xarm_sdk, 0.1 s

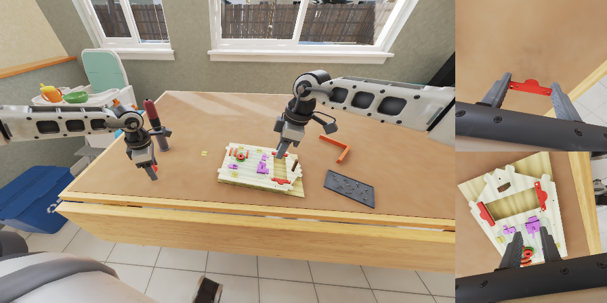R 519 -8 132, 1 12 -99, -100 -4 -2, 29. L 374 403 40, 1 -1 -100, -77 -64 0, 64. Base. Head 20 42. Camera 119 28 458, 70 25 -67, 34 -94 0
right.set_servo_cartesian([518.8, -7.8, 131.5, -178.9, 6.6, -87.7])
right.set_gripper_position(220)
left.set_servo_cartesian([374.2, 403.3, 40.5, -179.9, -0.6, -50.2])
left.set_gripper_position(497)
base.move(0.0, 0.0, 0.0)
head.move(19.6, 41.9)

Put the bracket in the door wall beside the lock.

right.set_servo_cartesian([518.0, -15.3, 139.1, -174.9, 14.7, -68.9])
left.set_servo_cartesian([382.3, 371.3, 65.4, -181.3, -6.0, -51.1])
left.set_gripper_position(419)
base.move(0.0, 0.1, 0.0)
